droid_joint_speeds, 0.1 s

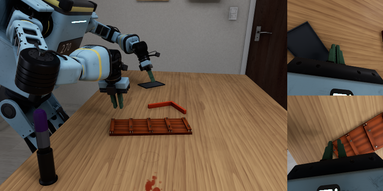R joints 83 56 -79 132 66 -74 -8, 368 -171 73, 8 25 -96, 99 -14 5, 15. L joints 61 70 -57 119 -125 56 50, 469 314 52, 42 -21 -89, -5 -98 20, 2. Torso joints 422. Base. Camera 581 -1079 431, -11 94 -32, 99 12 1

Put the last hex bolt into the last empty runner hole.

[0.03, -0.41, 0.05, -0.12, -0.27, 0.01, 0.24, 0.86, 0.16, -0.45, -0.07, -0.08, 0.30, 0.05, 1.12, 1.00, 0.011, 0.000, 0.000, 0.00]
